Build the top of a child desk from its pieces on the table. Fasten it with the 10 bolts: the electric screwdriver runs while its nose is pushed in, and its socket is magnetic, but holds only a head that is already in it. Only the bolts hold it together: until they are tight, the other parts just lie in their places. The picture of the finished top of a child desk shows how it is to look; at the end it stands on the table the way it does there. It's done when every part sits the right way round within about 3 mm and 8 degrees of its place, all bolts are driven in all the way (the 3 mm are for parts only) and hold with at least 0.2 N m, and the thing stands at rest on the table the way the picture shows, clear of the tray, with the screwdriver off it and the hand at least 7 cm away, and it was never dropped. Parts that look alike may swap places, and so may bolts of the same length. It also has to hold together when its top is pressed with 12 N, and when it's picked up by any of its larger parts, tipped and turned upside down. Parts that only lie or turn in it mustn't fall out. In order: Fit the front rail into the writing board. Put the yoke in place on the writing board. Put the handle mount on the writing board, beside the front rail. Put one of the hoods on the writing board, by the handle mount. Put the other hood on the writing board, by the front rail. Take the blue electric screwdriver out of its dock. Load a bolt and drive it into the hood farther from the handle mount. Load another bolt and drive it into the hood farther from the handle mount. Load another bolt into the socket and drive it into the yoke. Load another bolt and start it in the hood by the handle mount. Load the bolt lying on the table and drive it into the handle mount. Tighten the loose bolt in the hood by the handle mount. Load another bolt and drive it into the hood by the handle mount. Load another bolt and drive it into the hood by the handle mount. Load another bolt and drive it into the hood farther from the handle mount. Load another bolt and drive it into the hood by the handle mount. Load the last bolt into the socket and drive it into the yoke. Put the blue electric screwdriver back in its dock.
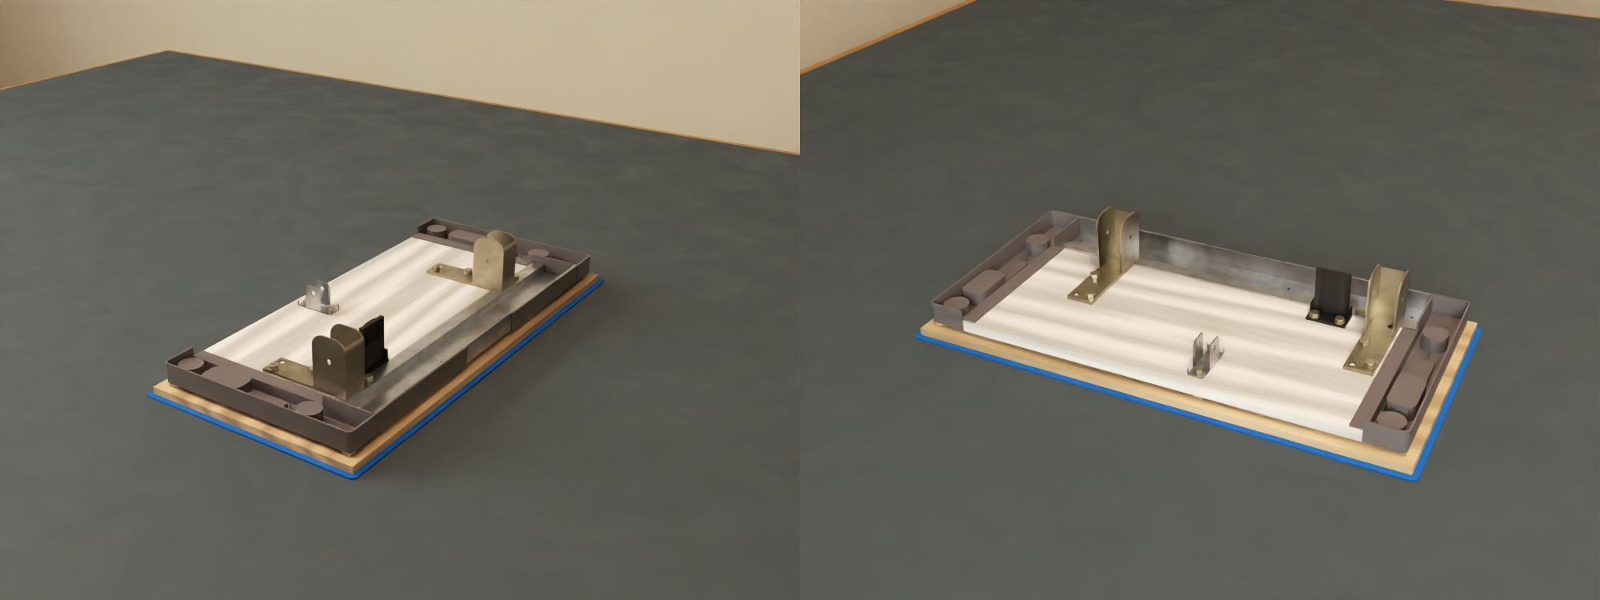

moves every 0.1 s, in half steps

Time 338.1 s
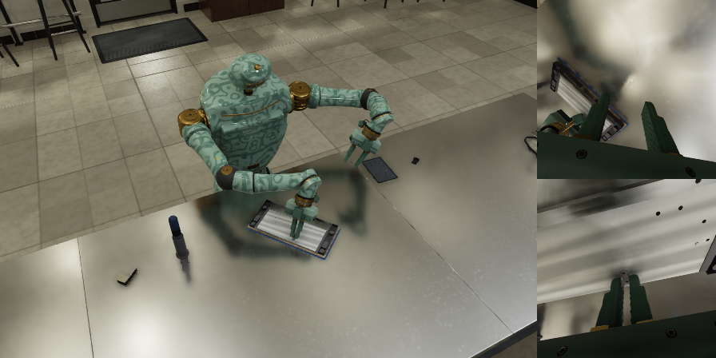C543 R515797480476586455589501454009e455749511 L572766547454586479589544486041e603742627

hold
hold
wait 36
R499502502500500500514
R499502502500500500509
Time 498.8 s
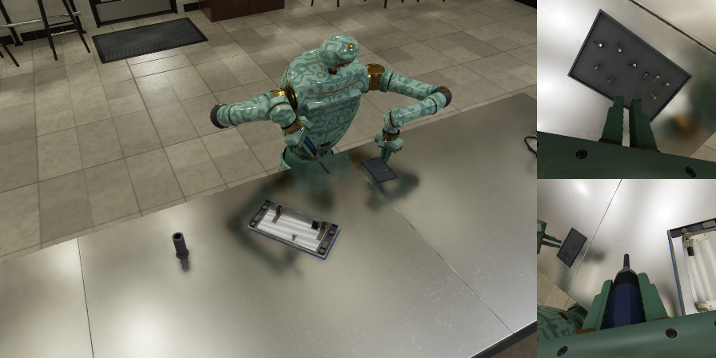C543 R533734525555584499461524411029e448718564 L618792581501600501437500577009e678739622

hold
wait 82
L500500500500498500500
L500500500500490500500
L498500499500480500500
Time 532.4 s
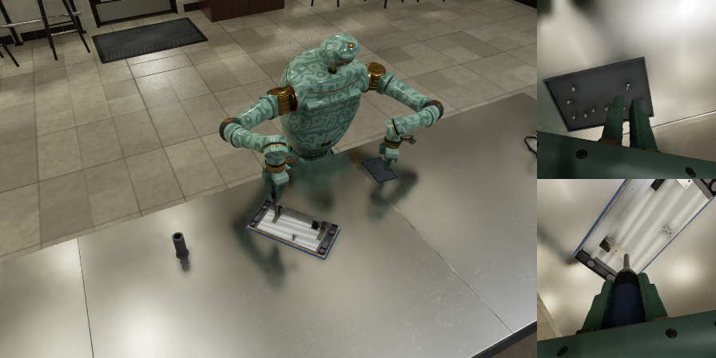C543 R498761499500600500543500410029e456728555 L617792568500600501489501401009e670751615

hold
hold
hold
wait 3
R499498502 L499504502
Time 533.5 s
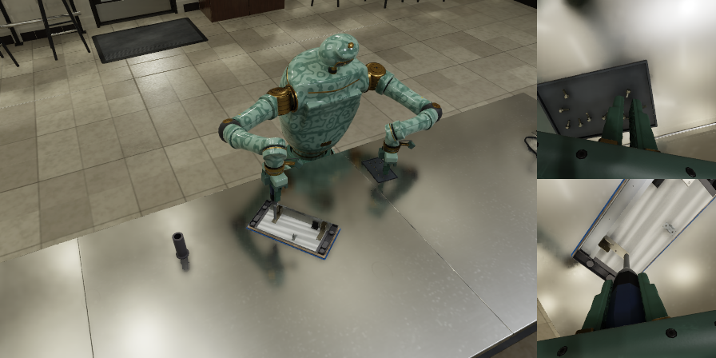C543 R497764499500600500543500410029e456729555 L617798568500600501489501401009e670755616

R499510502 L499524502
R499504502 L501512503500500500500
R499502502 L501504503e504492500
hold
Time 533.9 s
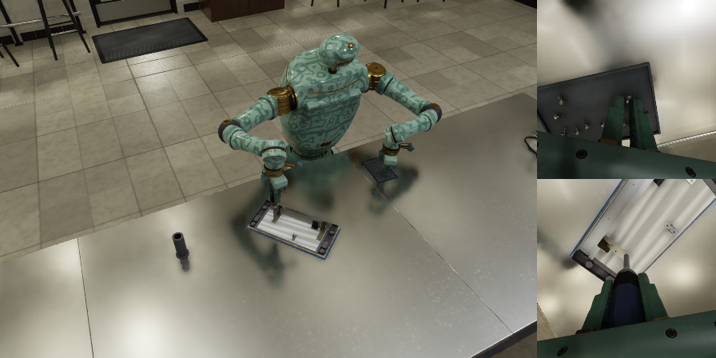C543 R497766499500600500543500410029e455730555 L617802568500600501488501401010e670756616

R499502502 L499502502
L499502502500500500491
R499502502
hold
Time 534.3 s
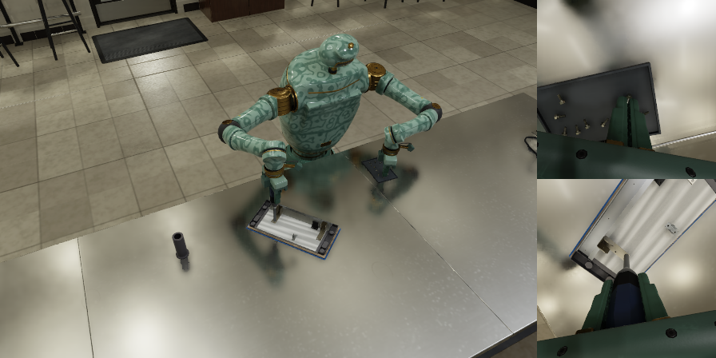C543 R497767500500600500543500410029e455731555 L617802569500600501488501401002e670755616

hold
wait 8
R502498501 L500500500
R502502501 L500496500
R499506502 L500490500
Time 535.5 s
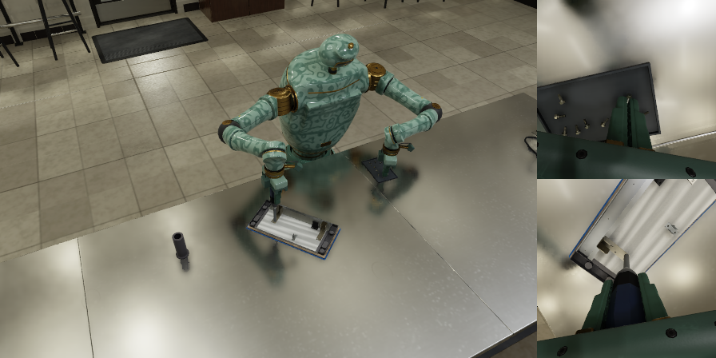C543 R497767499500600500543500410029e455731555 L617802568500600501488501401002e670755616

R499506502 L498480499498504499500
R499510502 L495472496496510498500
R499512502 L492472488492522499500
R499510502 L491476481485536495500
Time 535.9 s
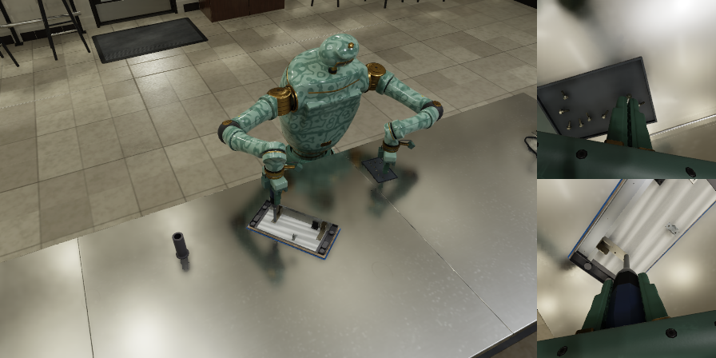C543 R497768500500600500543500410029e455732556 L616797567500600498479498402002e670752615

L488484473476550494500
R500508500 L483490464473562492500
L482494461473566492500
L480496462471568491500
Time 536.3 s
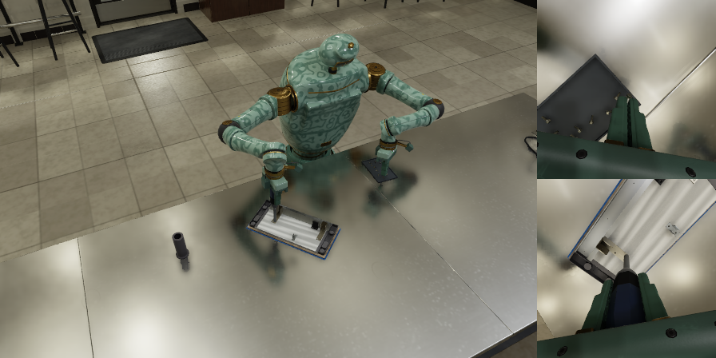C543 R497769500499600500543500410029e455732555 L614795561501598481445485418002e670749614

R497508501 L480496462468568492500
L478494462470568493500
L477494463470570493500
L477494463470570493500
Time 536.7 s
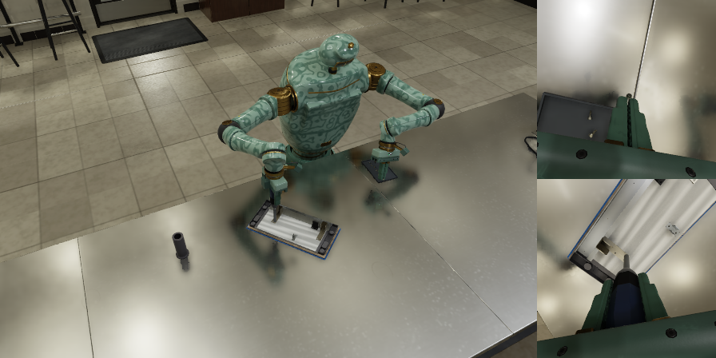C543 R497769500500600500543500410029e455732556 L609794552490591460408476469002e672750617

L478494466470568493500
L475496467470570493500
L475496467470570493500
L475494467470568493500
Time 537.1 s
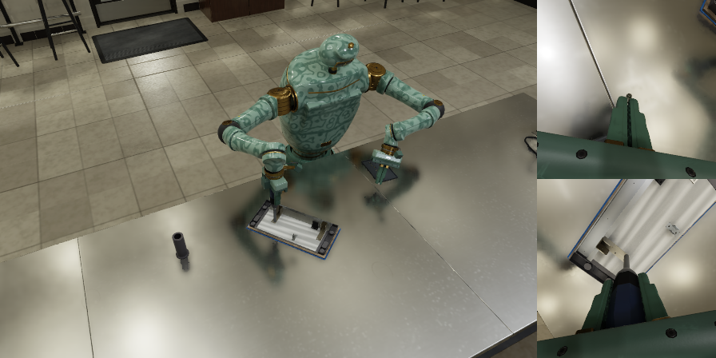C543 R497769500500600500543500410029e455732556 L604793544470582451405481525002e673753619

L475496467470566493500
L475496469470564493500
L477492474476556496500
L482492481482542496500
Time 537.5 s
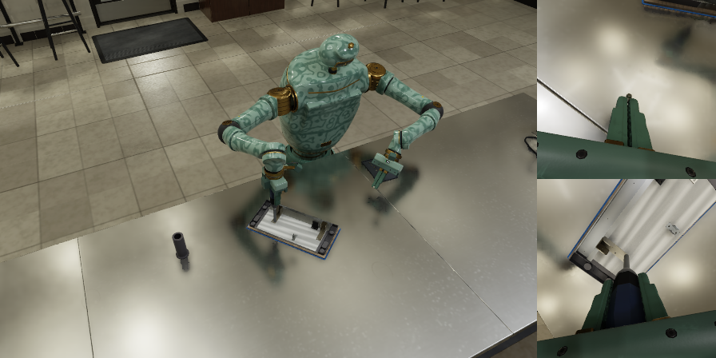C543 R497769500500600500543500410029e455732556 L598792537451574454427495568002e672755618

L488492488488524497500
L494492493495512498500
hold
hold
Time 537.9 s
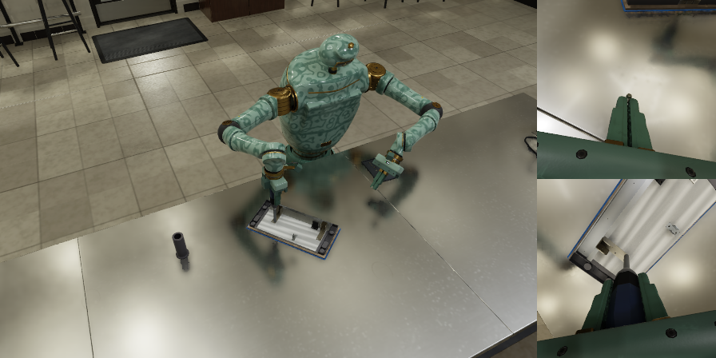C543 R497769500500600500543500410029e455732556 L597790535447573456436500577002e671754616

hold
hold
hold
L498500499
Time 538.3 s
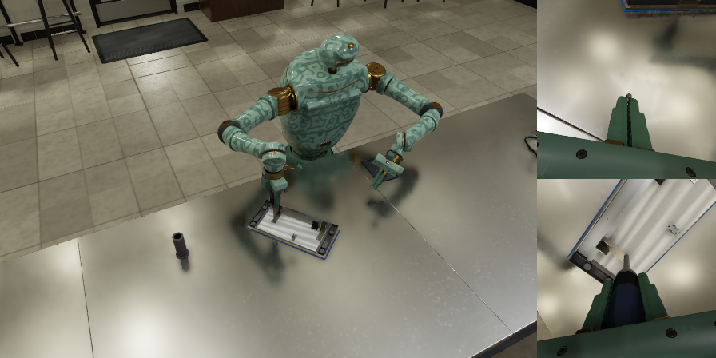C543 R497769500500600500543500410029e455732556 L597790535447573456436500577002e671754616

R499506502
hold
R499508502
hold
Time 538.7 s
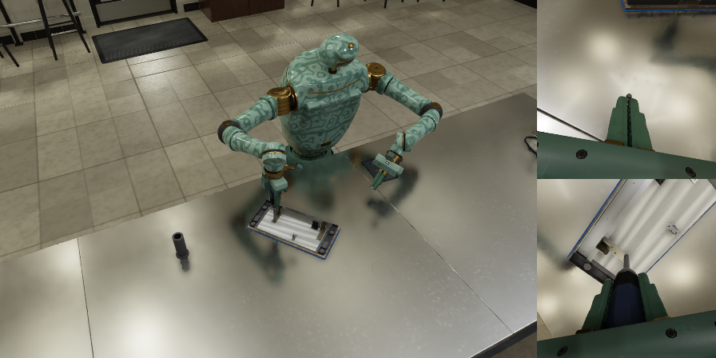C543 R497769500500600500543500410029e454732556 L596791535447573456436500577002e670754616

hold
R500508500
hold
hold
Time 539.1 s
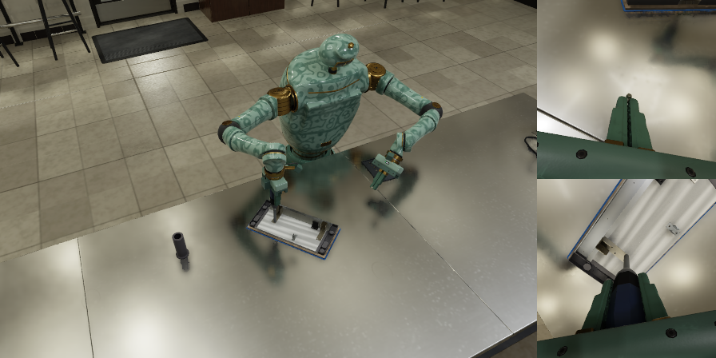C543 R497769500500600500543500410029e455732556 L596790535447573456436500577002e670754616

hold
hold
hold
hold
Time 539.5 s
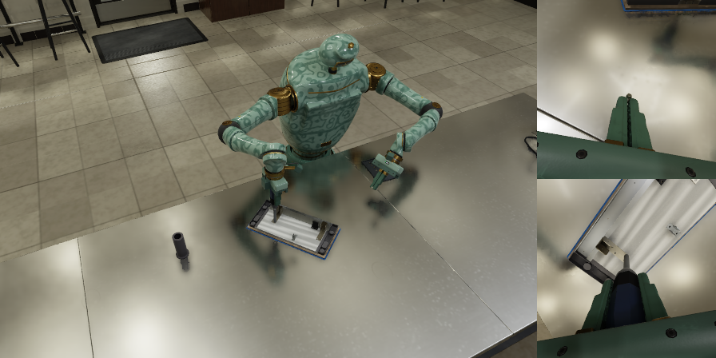C543 R497769500499600500544500410029e455732555 L596791535447573456436500577002e670754616

hold
hold
hold
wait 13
R499502502
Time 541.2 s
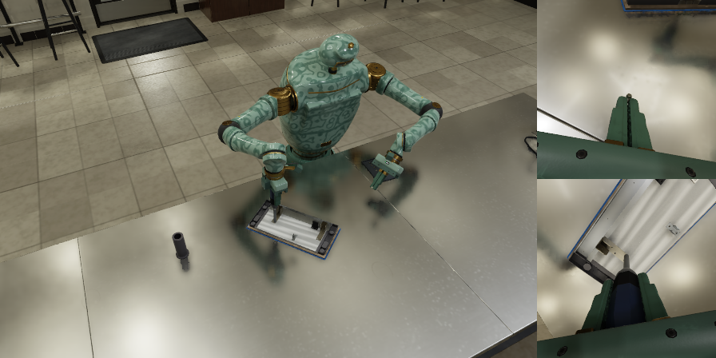C543 R497769500499600500543500410029e455732556 L596790535447573456436500577002e670754616

R497496501
R497488501
R499476502
R505462504
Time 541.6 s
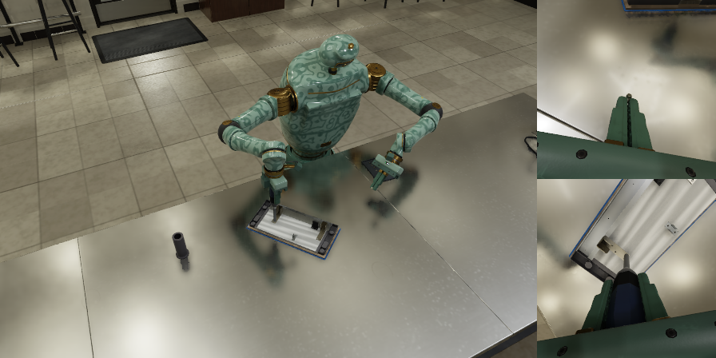C543 R497766499500600500543500410029e455731555 L596791535447573456436500577002e670754616

R518458508500500500500
R535464509504500495500
R558472513509500489500
R578480522511500485500
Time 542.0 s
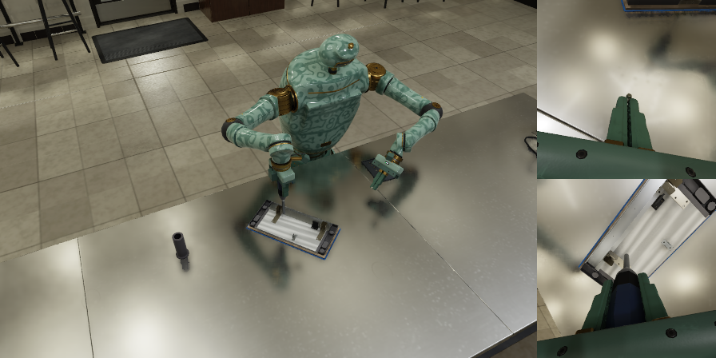C543 R507759502505600505543502410029e459727553 L596791535447573456436500577002e670754616

R592488528511500485500
R600492527514500484500
R602492526514500482500
R601494530514500482500e542494479
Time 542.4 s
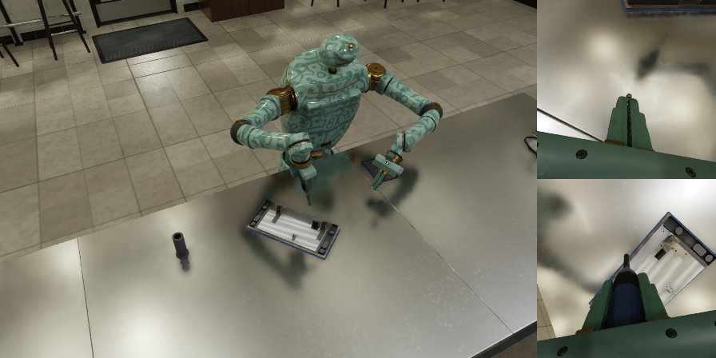C543 R529758508517597515544506410029e468726548 L596791535447573456436500577002e670754616

R600494532513500482500
R601492530513500482500
R601494528514500482500
R602496526514500482500
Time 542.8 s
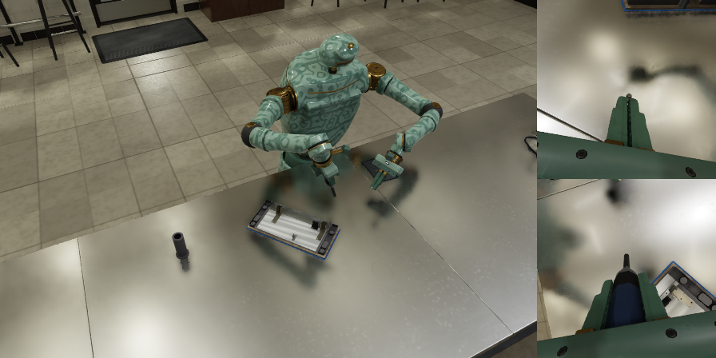C543 R551757514529592525545510411029e478726544 L596791535447573456436500577002e670754616

R604496527513500482500
R603494529512500483500
R597496528512500483500
R585502525511500485500
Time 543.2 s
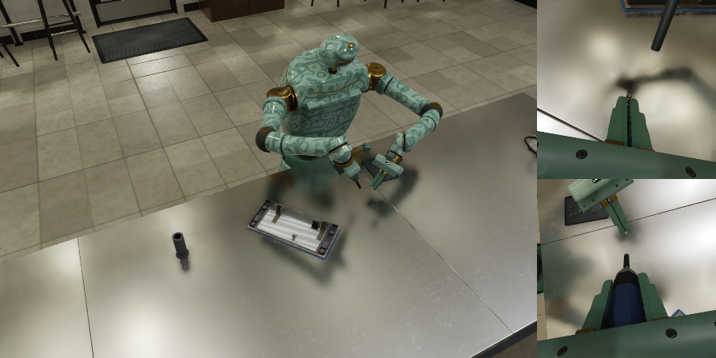C543 R573757520539586534547513413029e491728540 L596791535447573456436500577002e670754616

R567506521508502488500
R547510517504502491500
R527510512502500495500
R512508508
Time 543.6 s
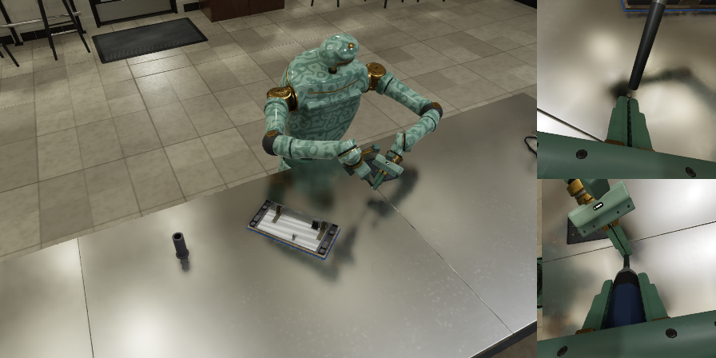C543 R582759523543583536547514413029e497732539 L596791535447573456436500577002e670754616

R505504504e498498499
hold
hold
hold
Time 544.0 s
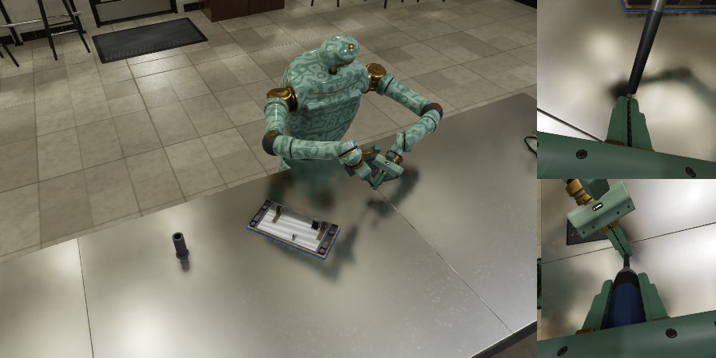C543 R583760523543582536547514413029e497732539 L596791535447573456436500577002e671755616

hold
hold
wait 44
R497502501
R496508500
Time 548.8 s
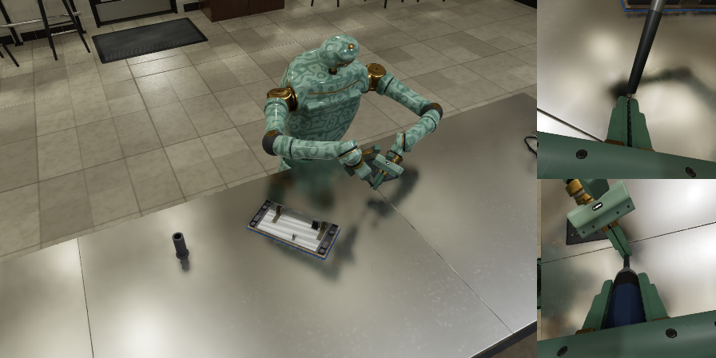C543 R582760523543582536547514413029e497732539 L596791535447573456436500577002e671755616

R497512501
R501508503 L499498502
R503504503504506502500
R502502505508514506500
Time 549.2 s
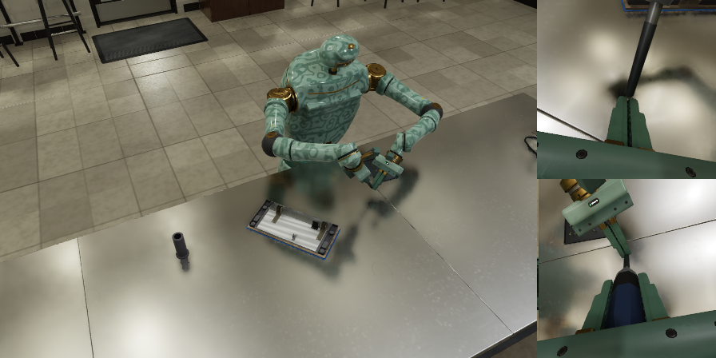C543 R583763523544582537545515412029e497733539 L596791535447573456436500577002e671755616

R501500503518534514500
R501498503533562528500 L499496502
R501498503543580535500
R501498503545586538500
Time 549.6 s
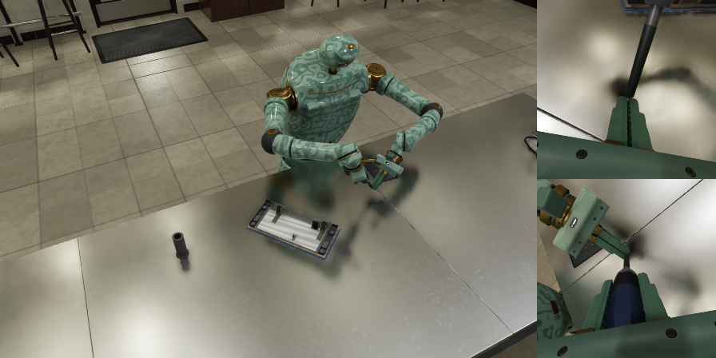C543 R583763523543582537502540408029e496730539 L597791535447573456436500577002e671755616

R501498503540576533500
R499498502532560526500e499490502
R499498502510520507500
R499498502480462482500
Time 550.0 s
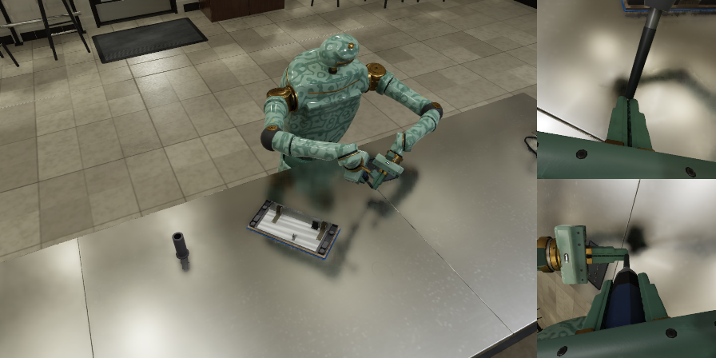C543 R583763523544582537459554427029e496727540 L597790535447573456436500577002e671754616

R501498503460426467500
R502498501454416462500
R499498502457420463500
R499498502462430468500
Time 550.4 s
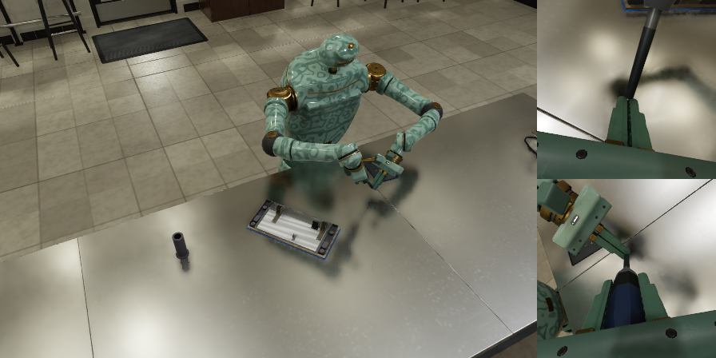C543 R583763523543582537515534407029e497734539 L597791535447573456436500577002e671754616

R499498502474456480500
R501498503494490495500
R501498503505510504500
hold
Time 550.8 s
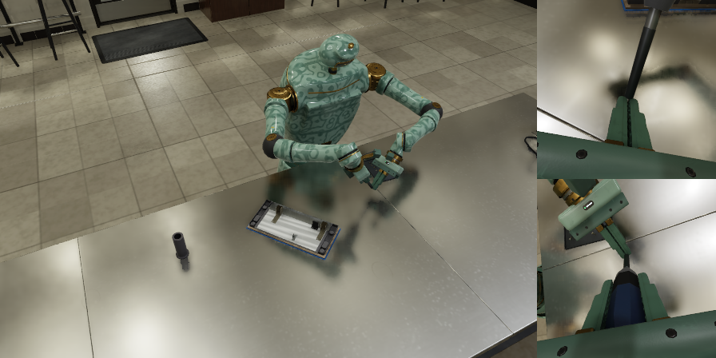C543 R583763524543583536538520410029e498735539 L597791535447573456436500577002e671754616

hold
hold
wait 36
L499496502499500502514
L500498500
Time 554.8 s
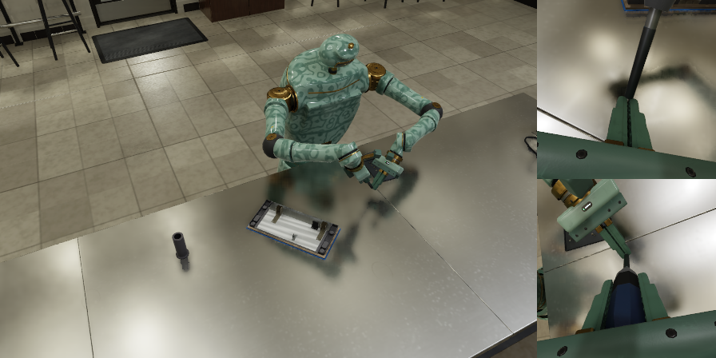C543 R583763524543582536537520409029e497735539 L597791535447573456436500577004e671754616

hold
L499500502
hold
R497494501 L501498503
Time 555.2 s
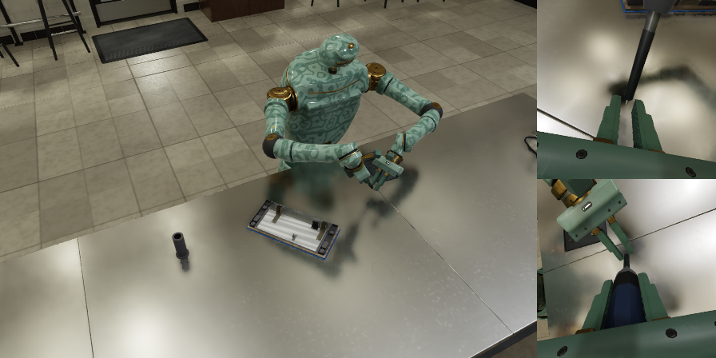C543 R583764524543583536537520409029e497735539 L596790535447572456436500577016e671755616

R494492499 L504494506
R487486494 L508490510501504498500
R478480490497500503500 L512486517501508494503
R458476486490500507500 L517488530501516487500
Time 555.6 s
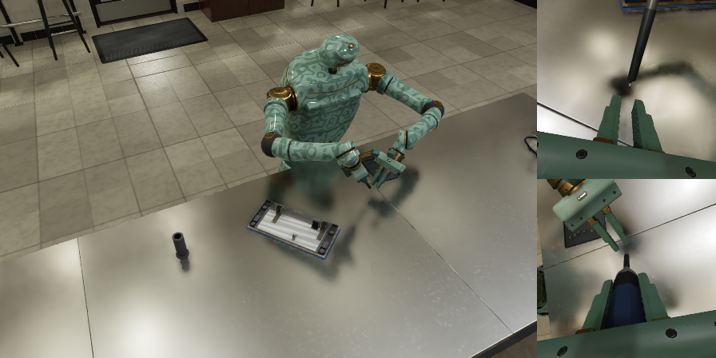C543 R579761522542584535537519409029e496734539 L599789538447574459439501579019e672753618

R436476482482498511500 L520496544504530477495
R415478479477498516500 L519500555503544469500
R400482479475498522500 L521506564505552460500
R393484478475500522500 L522510569506558457500
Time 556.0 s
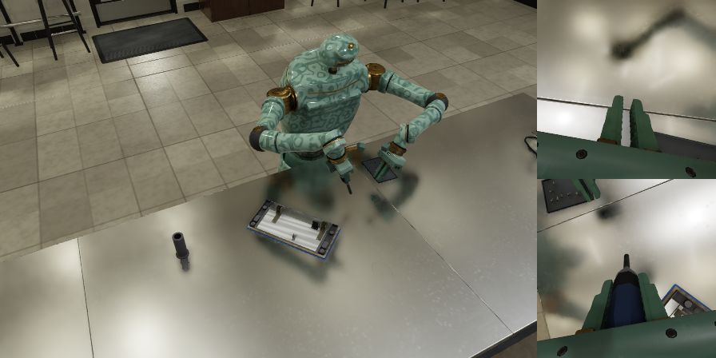C543 R563757518532592521536509407029e485728541 L603789548454585474465510593011e674744618

R393484478478500521500 L522510567506560457500
R392486478481500522500 L522510567506560457500
R392484478484502521500 L524510568505560454503
R394482481487502518500 L525510562506556457500
